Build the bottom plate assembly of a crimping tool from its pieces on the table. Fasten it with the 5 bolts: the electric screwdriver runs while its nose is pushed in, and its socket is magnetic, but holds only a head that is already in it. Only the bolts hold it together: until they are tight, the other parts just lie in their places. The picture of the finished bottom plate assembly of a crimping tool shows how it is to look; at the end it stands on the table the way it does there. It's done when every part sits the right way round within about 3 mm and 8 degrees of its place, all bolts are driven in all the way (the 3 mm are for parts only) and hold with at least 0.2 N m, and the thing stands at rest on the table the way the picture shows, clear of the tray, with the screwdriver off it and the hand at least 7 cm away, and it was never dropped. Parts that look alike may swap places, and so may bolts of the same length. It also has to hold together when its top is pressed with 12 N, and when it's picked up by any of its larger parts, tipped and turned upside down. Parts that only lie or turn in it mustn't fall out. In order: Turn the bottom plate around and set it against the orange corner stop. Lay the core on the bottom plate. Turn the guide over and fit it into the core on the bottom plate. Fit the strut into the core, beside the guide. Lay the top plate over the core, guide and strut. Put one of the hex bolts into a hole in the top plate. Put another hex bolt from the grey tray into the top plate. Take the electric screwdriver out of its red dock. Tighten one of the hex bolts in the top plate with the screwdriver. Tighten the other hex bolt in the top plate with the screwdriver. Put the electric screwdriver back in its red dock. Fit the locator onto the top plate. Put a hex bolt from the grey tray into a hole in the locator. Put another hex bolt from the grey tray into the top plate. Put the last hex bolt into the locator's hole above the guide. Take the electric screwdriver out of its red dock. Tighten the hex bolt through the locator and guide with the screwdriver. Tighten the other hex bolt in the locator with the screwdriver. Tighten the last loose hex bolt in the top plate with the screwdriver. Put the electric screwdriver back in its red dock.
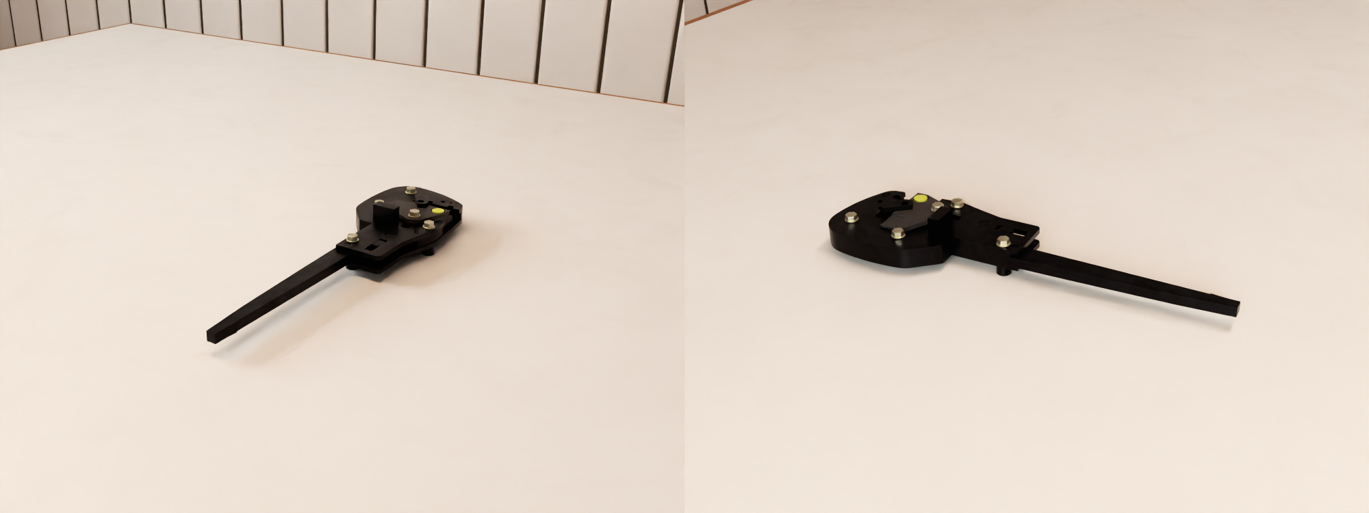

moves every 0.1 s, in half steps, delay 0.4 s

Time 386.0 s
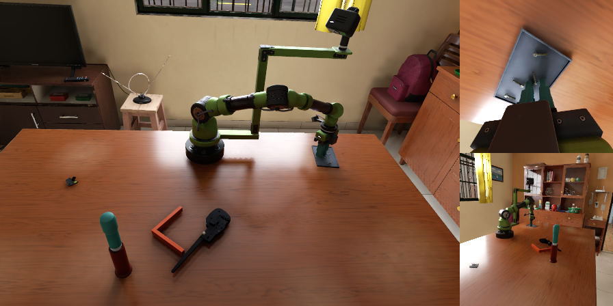C536 R612693512500600500420500441010e546608481

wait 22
R500494500
R497480497502498501500
R489470491503494503500
R467470480509484508500
R443478465514474514500
R423486452517466520500
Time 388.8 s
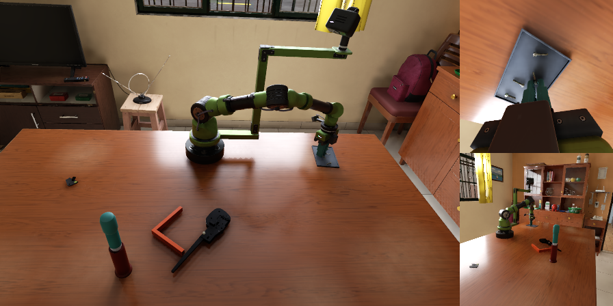C536 R612691512500600500420500440008e545607481

R414492444520462522500e457496443
R411492438519458524500
R409494437517456527500
R411492438514458530500
